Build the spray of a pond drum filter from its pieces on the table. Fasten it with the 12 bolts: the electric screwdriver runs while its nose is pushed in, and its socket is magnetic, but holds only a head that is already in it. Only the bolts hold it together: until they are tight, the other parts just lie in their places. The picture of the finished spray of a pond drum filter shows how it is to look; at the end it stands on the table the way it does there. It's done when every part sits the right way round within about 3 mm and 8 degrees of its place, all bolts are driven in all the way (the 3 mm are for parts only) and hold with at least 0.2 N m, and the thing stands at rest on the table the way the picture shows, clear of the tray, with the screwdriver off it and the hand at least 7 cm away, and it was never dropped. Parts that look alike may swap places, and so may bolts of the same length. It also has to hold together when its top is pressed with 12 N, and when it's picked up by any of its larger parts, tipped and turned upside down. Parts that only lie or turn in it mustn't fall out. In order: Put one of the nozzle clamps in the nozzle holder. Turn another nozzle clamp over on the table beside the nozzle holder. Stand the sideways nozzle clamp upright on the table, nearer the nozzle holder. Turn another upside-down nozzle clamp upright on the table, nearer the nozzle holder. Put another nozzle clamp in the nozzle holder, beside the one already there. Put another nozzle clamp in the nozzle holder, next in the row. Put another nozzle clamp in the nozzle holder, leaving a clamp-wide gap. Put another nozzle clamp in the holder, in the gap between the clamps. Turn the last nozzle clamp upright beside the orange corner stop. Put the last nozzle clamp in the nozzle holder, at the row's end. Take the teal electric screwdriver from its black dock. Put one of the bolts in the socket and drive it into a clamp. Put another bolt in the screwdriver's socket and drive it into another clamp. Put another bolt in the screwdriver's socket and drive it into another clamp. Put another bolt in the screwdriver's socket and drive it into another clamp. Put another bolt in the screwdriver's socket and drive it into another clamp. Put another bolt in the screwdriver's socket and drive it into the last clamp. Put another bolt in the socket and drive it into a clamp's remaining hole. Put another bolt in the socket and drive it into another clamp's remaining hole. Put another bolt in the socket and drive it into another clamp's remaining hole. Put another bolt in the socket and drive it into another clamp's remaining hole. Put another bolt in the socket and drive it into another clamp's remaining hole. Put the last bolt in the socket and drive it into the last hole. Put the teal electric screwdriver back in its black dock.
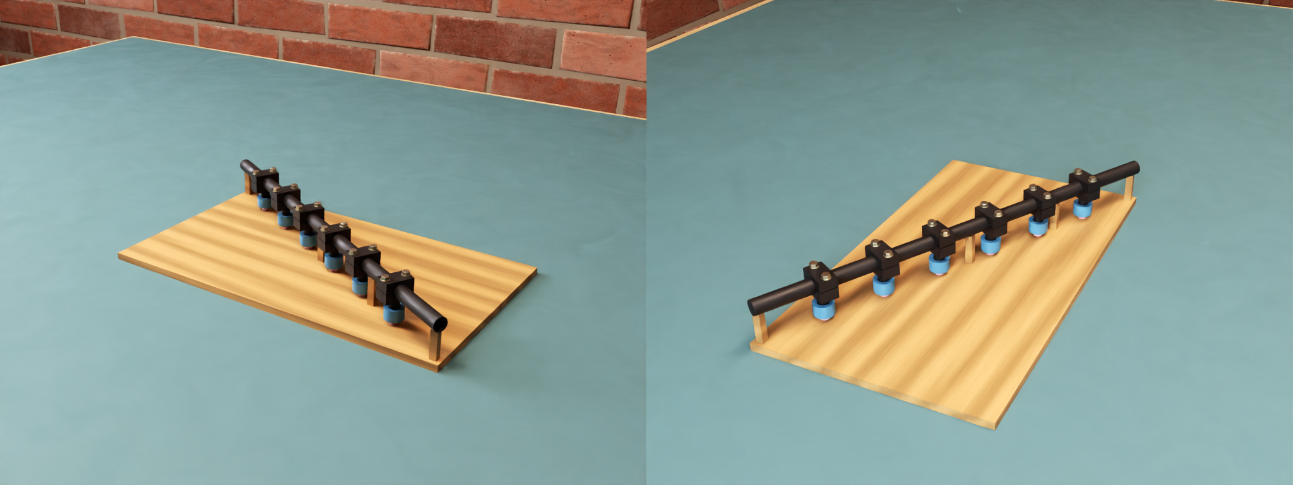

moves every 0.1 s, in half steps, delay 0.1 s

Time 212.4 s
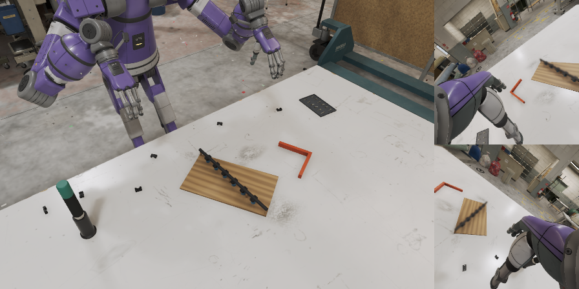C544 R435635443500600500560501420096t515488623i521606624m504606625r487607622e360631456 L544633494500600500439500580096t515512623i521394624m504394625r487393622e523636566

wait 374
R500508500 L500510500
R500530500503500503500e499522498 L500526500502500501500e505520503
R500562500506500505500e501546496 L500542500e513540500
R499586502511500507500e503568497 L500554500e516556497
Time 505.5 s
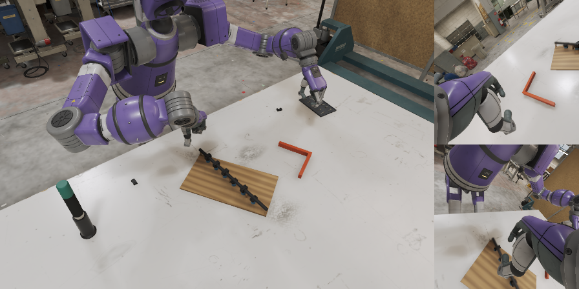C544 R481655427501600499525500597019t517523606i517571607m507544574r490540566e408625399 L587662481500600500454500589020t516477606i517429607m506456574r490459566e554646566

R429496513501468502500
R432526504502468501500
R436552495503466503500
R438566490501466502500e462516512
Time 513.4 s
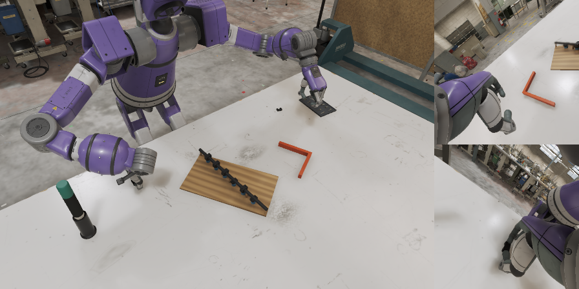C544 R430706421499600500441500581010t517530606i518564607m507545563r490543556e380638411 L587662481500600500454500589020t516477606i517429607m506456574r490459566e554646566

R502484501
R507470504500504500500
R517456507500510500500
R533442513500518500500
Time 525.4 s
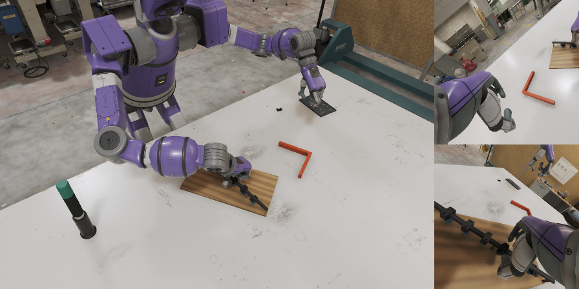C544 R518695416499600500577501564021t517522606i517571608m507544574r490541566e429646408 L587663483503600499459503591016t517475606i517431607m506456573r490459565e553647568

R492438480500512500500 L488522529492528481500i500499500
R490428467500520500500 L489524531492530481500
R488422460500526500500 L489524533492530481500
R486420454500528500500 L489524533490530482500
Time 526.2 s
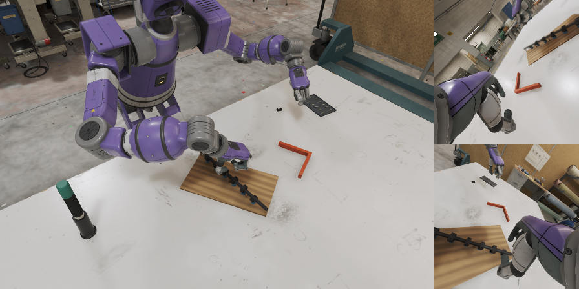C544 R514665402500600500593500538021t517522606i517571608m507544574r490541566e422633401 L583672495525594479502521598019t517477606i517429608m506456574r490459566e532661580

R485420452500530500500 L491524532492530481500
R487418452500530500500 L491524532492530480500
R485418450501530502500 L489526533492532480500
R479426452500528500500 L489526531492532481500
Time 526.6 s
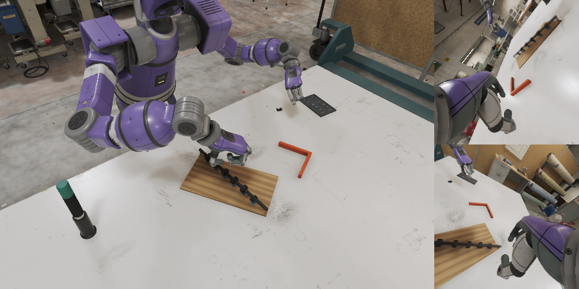C544 R511647391500600500599500516021t517522606i517571608m507544574r490541566e420624399 L581677501533588467527525593019t517477606i517429608m506456574r490459566e523665583

R471438452500528500500e480460496 L492524530492530481500
R456458451500530500500 L493524531492530481500
R443478451500532500500 L491524532492530481500
R430496450498532501500 L489526531492530480500
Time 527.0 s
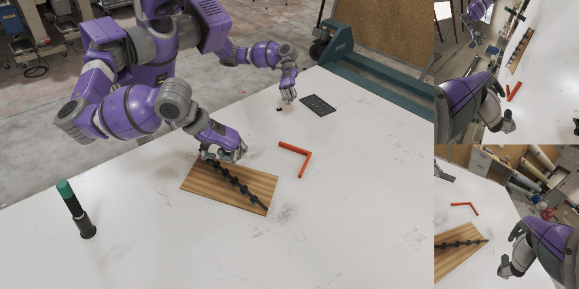C544 R504634381500600501600500495021t517522606i517571608m507544574r490541566e416616398 L579682507536581454550525583019t517477606i517429608m506456574r490459566e517667584

R424506450498532501500 L490524530492530480500
R422512451500532500500 L493524531492530481500
R422514451500530500500 L493524531492530481500
R420512449500530500500 L493526531492530481500
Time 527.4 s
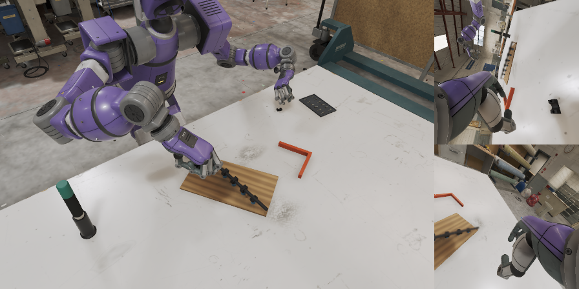C544 R488634370500600500596500471021t517522606i517571608m507544574r490541566e402617399 L577687514535572440571521567019t517477606i517429608m506456574r490459566e515668584

R419514447500532500500 L493526531492532481500
R419512447501532502500e442494516 L493524531492532481500
R420512449501532502500 L493524531492530480500
R425508452500528500500 L495522531492528481500
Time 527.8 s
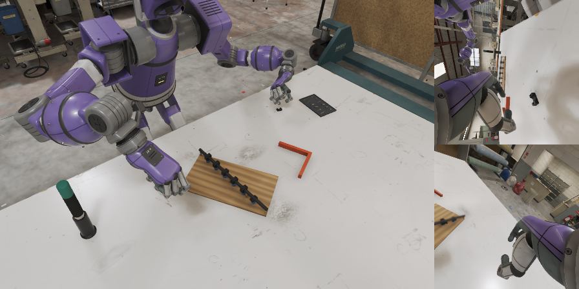C544 R471637360500600500587500450021t517522606i517571608m507544574r490541566e389617402 L575692520529563428587514548019t517477606i517429608m506456574r490459566e516668584

R430508457500526500500 L496520526493526483500
R448508466500520500500 L496516520496520489500
R468506478498514501500 L497512511498512492500
R482504489 L498506507501506496500
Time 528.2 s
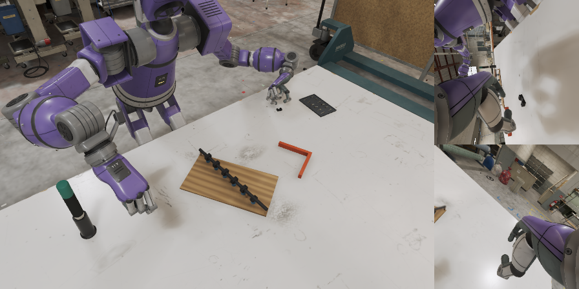C544 R457639351500600501576500435021t517522606i517571608m507544574r490541566e381617406 L574695525522556420595506531019t517477606i517429608m506456574r490459566e518668584

R493502496
L500500500500500500500
hold
hold
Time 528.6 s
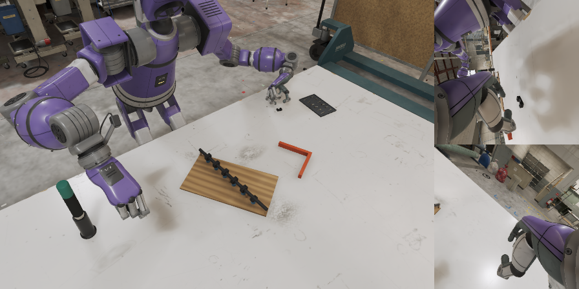C544 R454639349500600500574500432021t517522606i517571608m507544574r490541566e380617406 L574696526521555419596504528019t517477606i517429608m506456574r490459566e518667584

hold
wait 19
L500506500
L501516498
L503524495
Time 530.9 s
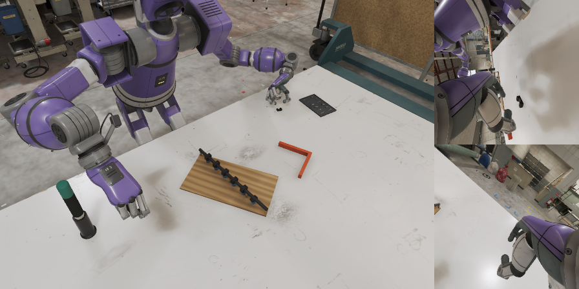C544 R455639349500600500574500432021t517522606i517571608m507544574r490541566e380617406 L574697526521555419596504528019t517477606i517429608m506456574r490459566e518667584

L503530495500498500500
L501526498
L499520498
L499510498
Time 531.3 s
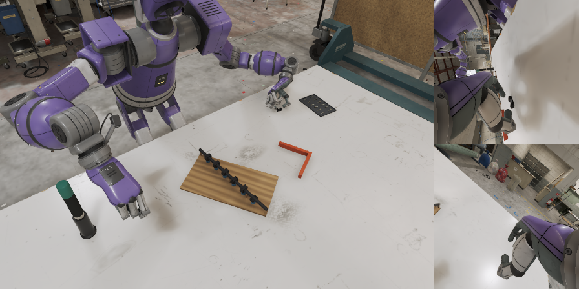C544 R455639349500600500574500432021t517522606i517571608m507544574r490541566e380617406 L574702525522555419596504529019t517477606i517429608m506456574r490459566e518669582

L500504500
hold
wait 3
L500502500
hold
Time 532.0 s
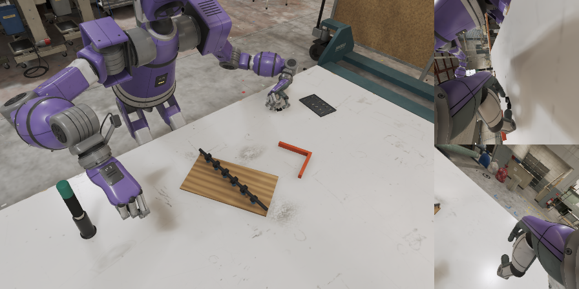C544 R455639349500600500574500432021t517522606i517571608m507544574r490541566e380617406 L574703525522555420596504529019t517477606i517429608m506456574r490459566e518669582

L500504500
L500504500
L500504500
hold
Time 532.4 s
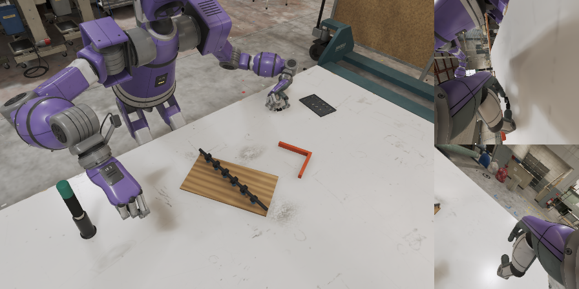C544 R455639349500600500574500432021t517522606i517571608m507544574r490541566e380617406 L574704525522555419596504529019t517477606i517429608m506456574r490459566e518669582

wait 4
L500502500t502501501e498504492
Lt501496501i500504500
Lt501498500i500502499r500500499
L499504498t501496499i500504498m500500497r500500497
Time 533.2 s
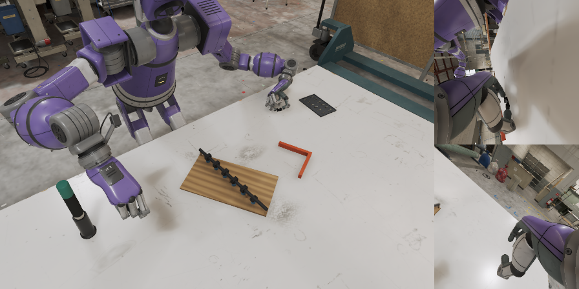C544 R455639349500600500574500432021t517522606i517571608m507544574r490541566e380617406 L574704525522555420596504529018t516476606i517430608m506456574r490459566e518670581

Lt502495499i501504499
Lm500500497r500500497
Lm500500497r500500497
Lt502497500i500503500m500500497r500500497
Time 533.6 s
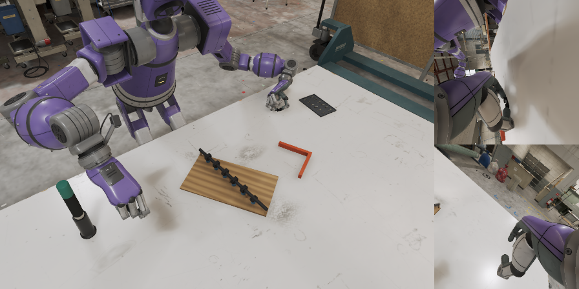C544 R454639349500600500574500432021t517522606i517571608m507544574r490541566e380617406 L574704525522555420596504529012t515472605i518434606m506456571r490459563e518670581

Lt502497500m500500497r500500497
Li500503499m500500497r500500497
Lt502496499i501504499m500500497
Lm500500497r500499497
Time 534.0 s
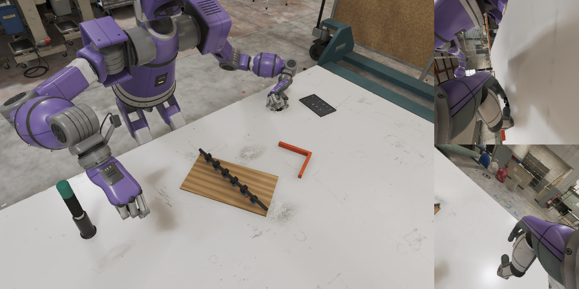C544 R454639349500600500574500432021t517522606i517571608m507544574r490541566e380617406 L574704525522555420596504529010t516471605i518435607m506456567r490459559e518670581

L500502500m500500497
Lm500499498
Li500504499r500499499
Lt502496499m500499499
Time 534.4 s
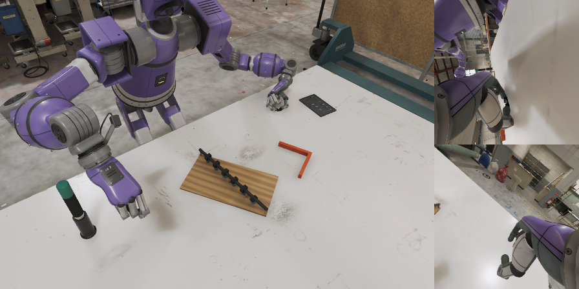C544 R454639349500600500574500432021t517522606i517571608m507544574r490541566e380617406 L574704525522555420596504529009t516470605i518435607m506456563r490458556e518670581

Lr499499499
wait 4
L500500500
L500494500
L499486496
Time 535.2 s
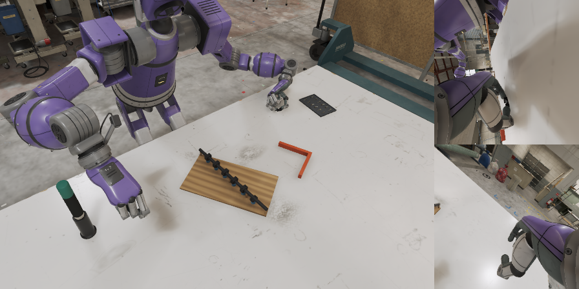C544 R455639349500600500574500432021t517522606i517571608m507544574r490541566e380617406 L574704525522555420596504529009t516470606i518436607m506455563r489457555e518670581

L496472489502498501500i501505499
L493458477508496506500
L486448460514494512500
L481440445517490516500t500495498
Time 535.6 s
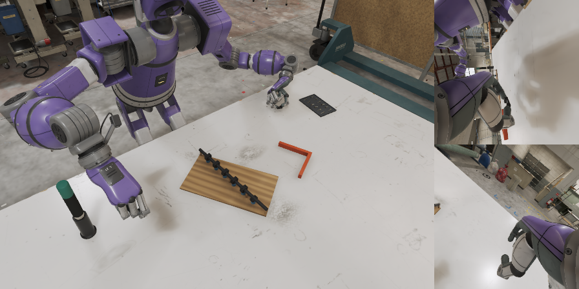C544 R455639349500600500574500432021t517522606i517571608m507544574r490541566e380617406 L573698522522559423595505531009t518470606i518436608m506455563r489457555e517669582

L476436430520488519500
L475436426521488521500
L472434423522488523500i501505498
L473436425524488522500
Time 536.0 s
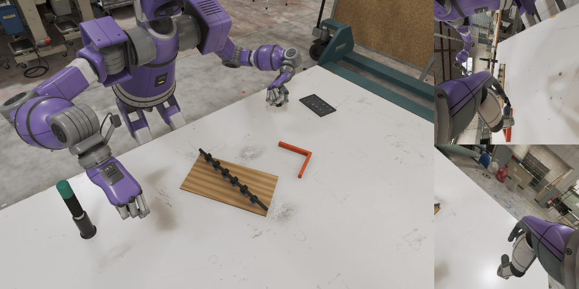C544 R455639349500600500574500432021t517522606i517571608m507544574r490541566e380617406 L568685508519574435591512541009t517470606i518436608m506455563r489457555e521667582

L472436423524486522500
L474434422524486522500
L475436424521488521500
L475436424521488521500
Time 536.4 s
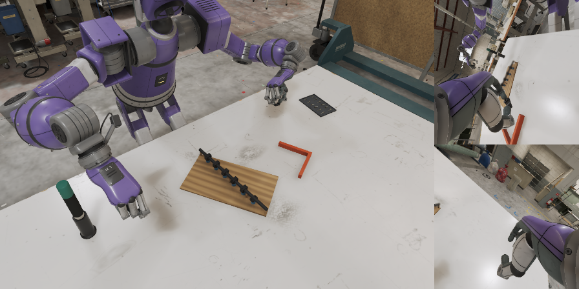C544 R455639349500600500574500432021t517522606i517571608m507544574r490541566e380617406 L561672492512587451584518552009t517470606i518436608m506455563r489457555e534661579

L475438424522486523500t499496498
L475444426524486522500
L479460433524486522500
L484484442524486522500t500496498
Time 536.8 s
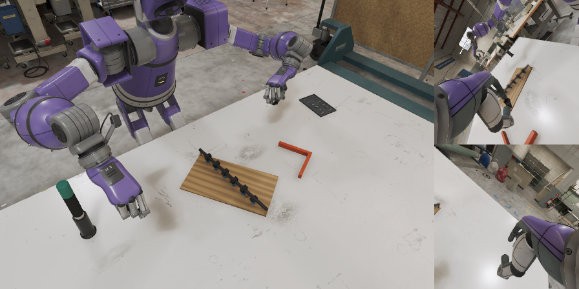C544 R455639349500600500574500432021t517522606i517571608m507544574r490541566e380617406 L555660477502595469575519563009t516470606i518436608m506455563r489457555e551648570

L487514452522486523500
L490540459524486522500
L492558467524486522500
L495564470524486522500
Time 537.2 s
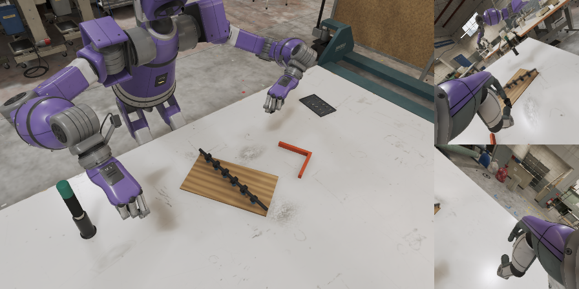C544 R455639349500600500574500432021t517522606i517571608m507544574r490541566e380617406 L552665468488598486565518574009t516470606i518436608m506455563r489457555e558646558

L495566470524486522500
L493566471525486521500
L494566473525486521500
L494568473525486521500
